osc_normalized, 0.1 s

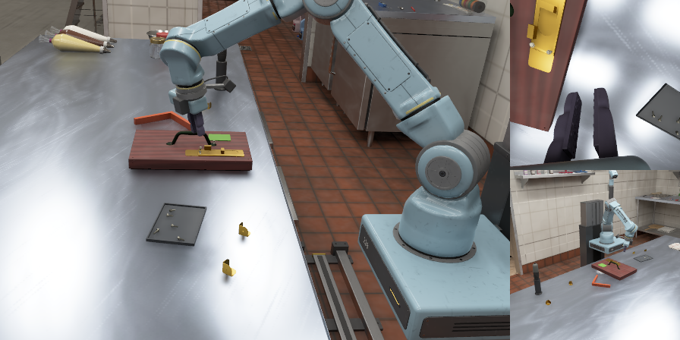R 543 -281 131, -20 -9 -97, -54 84 3, 15. Base. Camera 570 882 586, -13 -89 -43, -99 11 7

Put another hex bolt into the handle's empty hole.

[0.048, 0.122, -0.021, -0.071, 0.092, 0.004, 0.58, 0.000, 0.000, 0.000]
